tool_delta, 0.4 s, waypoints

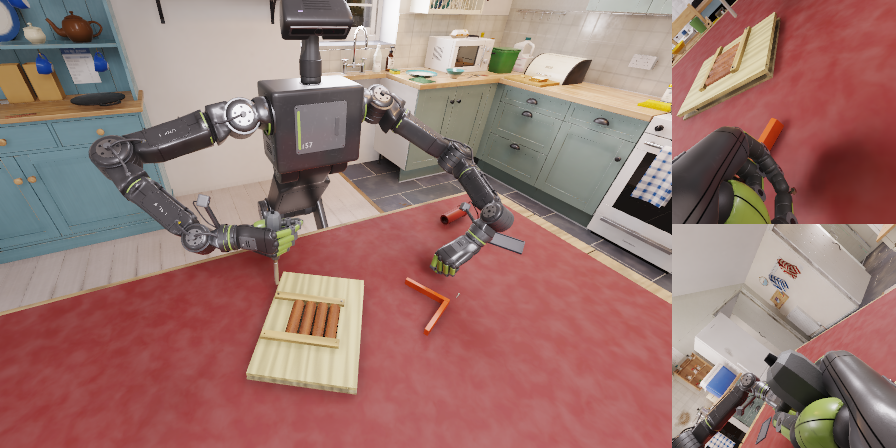R -84 435 614, 76 -2 65, 65 -5 -76, 0, tips 15 51 122, 16 60 124, 6 43 78, -10 38 74, -22 35 71. L 338 656 672, 0 100 0, 95 0 30, 0, tips 18 -40 106, 19 -53 107, 6 -45 63, -10 -43 56, -22 -41 51. Base. Camera 681, 2 58 81, 100 -3 0

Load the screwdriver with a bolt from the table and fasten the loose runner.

R506547501491510500501t502514494i502489496m500499495r500503491l501504489 L494494477500501499501t501493496i501507496m500500500r500500500l500500500 B500500500
